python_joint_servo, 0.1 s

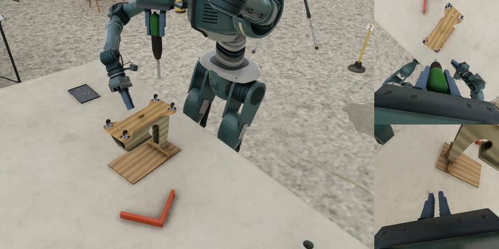R joints 54 43 -81 99 -93 50 -92, 421 -68 89, -1 59 -81, 68 59 43, 12. L joints 114 24 -84 111 -71 101 -57, 359 58 418, 11 8 -99, 56 -83 -1, 34. Torso joints 451. Base. Camera 899 927 800, -49 -64 -60, -79 61 0
right.servo_j([0.943, 0.746, -1.415, 1.719, -1.617, 0.875, -1.613])
right.gripper.move(0.012)
left.servo_j([1.981, 0.421, -1.470, 1.941, -1.233, 1.758, -0.999])
left.gripper.move(0.034)
torso.move(0.451)
base.move(0.000, 0.000, 0.000)

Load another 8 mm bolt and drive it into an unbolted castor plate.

right.servo_j([1.055, 0.599, -1.549, 1.693, -1.864, 1.051, -1.565])
left.servo_j([1.988, 0.439, -1.462, 1.958, -1.219, 1.767, -0.996])
left.gripper.move(0.000)
